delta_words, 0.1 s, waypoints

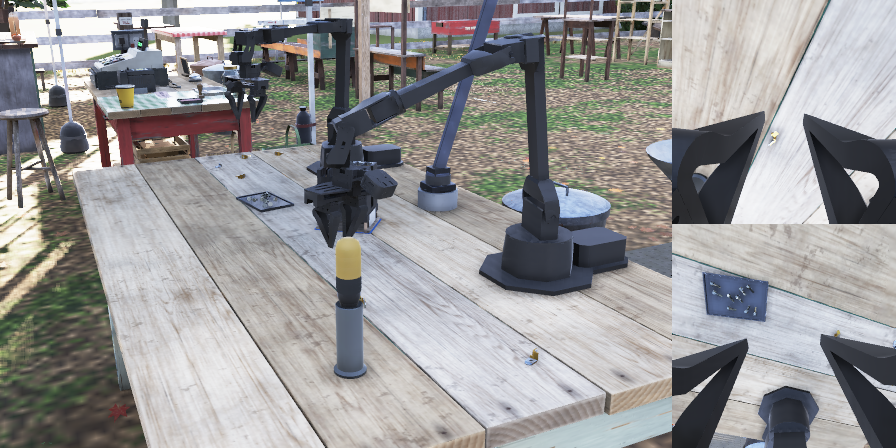R -247 314 1887, -3 100 -2, -69 -1 72, 66. L -3 427 1199, -6 100 -3, 71 6 70, 35. Camera 525, -1 31 95, 100 2 0

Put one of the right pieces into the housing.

R right 0 tipaway 0 L right 7 down 9 near 23 tipaway 1 ccw 20 open 6
